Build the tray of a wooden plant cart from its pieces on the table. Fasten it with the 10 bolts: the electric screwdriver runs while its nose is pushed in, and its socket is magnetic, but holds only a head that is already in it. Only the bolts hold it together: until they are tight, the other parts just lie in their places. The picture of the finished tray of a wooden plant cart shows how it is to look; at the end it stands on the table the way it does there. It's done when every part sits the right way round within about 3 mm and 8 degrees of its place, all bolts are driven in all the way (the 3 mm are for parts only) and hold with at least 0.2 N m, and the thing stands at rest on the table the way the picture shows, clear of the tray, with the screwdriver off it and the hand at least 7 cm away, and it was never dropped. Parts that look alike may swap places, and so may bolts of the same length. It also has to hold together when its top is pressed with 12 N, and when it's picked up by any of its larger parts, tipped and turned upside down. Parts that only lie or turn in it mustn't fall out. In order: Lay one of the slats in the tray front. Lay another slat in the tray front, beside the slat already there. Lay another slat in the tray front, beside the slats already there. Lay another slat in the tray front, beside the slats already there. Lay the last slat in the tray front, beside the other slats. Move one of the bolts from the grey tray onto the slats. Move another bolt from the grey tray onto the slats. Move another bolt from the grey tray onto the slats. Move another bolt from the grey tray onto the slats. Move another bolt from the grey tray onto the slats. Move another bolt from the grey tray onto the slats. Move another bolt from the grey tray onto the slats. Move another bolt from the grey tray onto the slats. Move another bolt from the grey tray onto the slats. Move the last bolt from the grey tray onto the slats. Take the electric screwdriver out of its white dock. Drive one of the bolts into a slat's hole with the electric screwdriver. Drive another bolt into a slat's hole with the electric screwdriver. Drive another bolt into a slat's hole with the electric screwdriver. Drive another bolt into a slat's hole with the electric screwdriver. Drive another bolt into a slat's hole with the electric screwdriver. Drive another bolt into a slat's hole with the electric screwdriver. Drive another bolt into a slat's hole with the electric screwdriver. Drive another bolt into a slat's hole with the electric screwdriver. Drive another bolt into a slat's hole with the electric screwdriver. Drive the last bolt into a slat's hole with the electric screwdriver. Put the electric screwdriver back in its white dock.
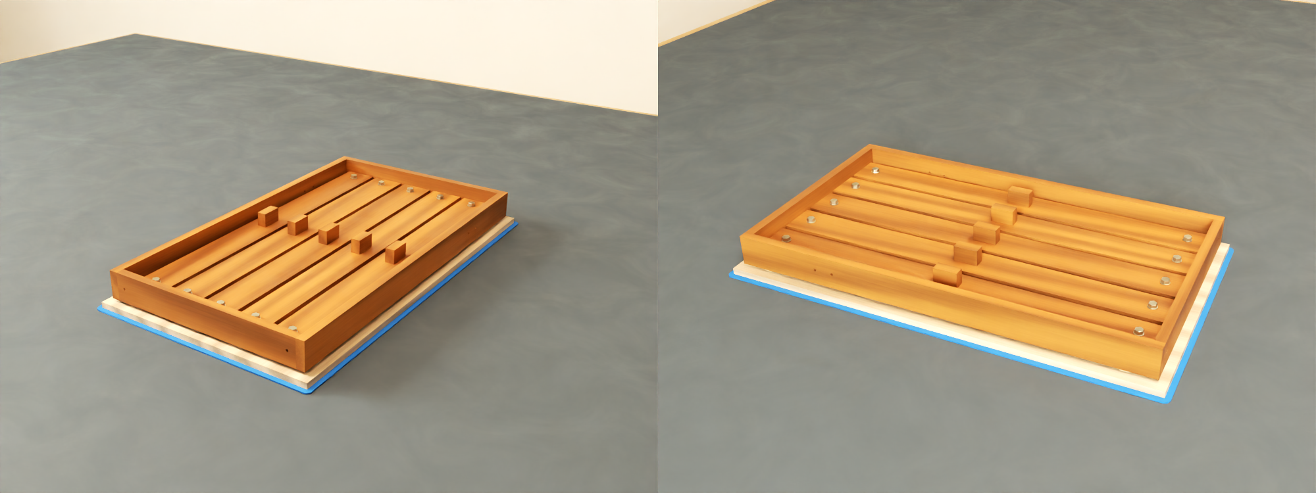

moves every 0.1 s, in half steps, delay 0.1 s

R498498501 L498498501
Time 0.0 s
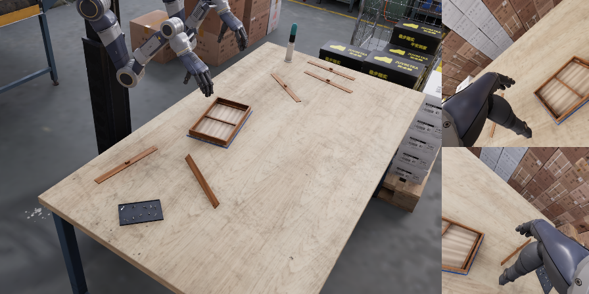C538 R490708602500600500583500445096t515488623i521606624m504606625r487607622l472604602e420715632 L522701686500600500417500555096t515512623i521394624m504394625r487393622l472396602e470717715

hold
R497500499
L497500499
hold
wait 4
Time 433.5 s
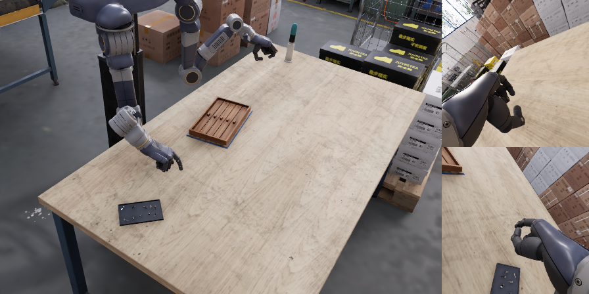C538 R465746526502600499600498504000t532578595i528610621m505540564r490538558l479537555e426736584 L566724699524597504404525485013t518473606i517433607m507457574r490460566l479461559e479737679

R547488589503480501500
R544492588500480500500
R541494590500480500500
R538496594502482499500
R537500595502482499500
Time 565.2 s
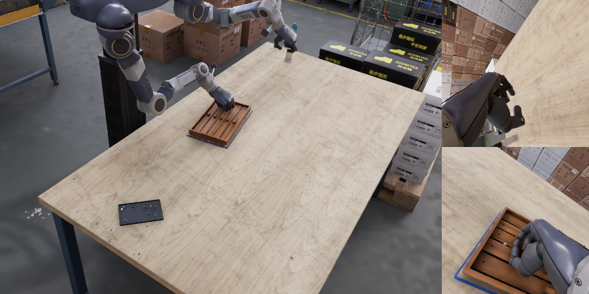C538 R522775666511598517592496461000t518540606i519552608m507544566r490542558l478541553e445731604 L585709696504591541406489533013t518473606i517433607m507457574r490460566l479461559e515693738

hold
hold
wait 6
Rt500501499i500497498
Rt500501500i500499499
Rt500499500i500501500
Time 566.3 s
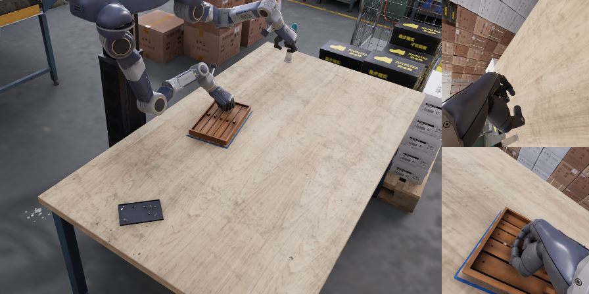C538 R522775666511598517592496461000t518540606i519552608m507544566r490542558l478541553e445731604 L585709696504591541406489533013t518473606i517433607m507457574r490460566l479461559e515693738

Rt500498500i500502500
Rt500496500i500504500
Rt500493500i499508500m500500502r500499502l500499501
Rt499488501i498513500m500500505r500499504l501499504
Rm499500506r500499505l500499504
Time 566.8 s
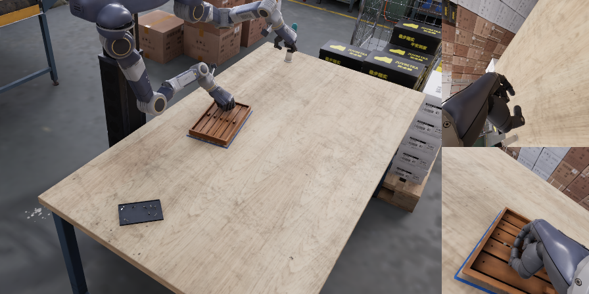C538 R522775666511598517592496461000t518536606i519556608m507544566r490542559l478541553e445731604 L585709696504591541406489533013t518473606i517433607m507457574r490460566l479461559e515693738

Ri499507500m499500505r500499505l500499504
Rt500498500m500500503l500499503
Rm500500502r500500502
Rr500500501
Rr500500501
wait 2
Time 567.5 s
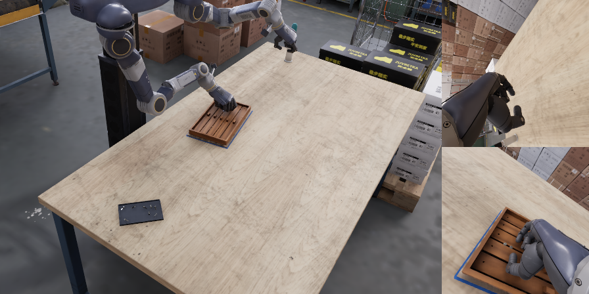C538 R522775666511598517592496461014t517526607i517568608m506544574r490540566l479539559e445731604 L585709696504591541406489533013t518473606i517433607m507457574r490460566l479461559e515693738

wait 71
R497498499
R497490499
R497478499t500503500i500497500
R499460498t500505499i500495500
R499446498
R504446476500496500500t500503500i500495500
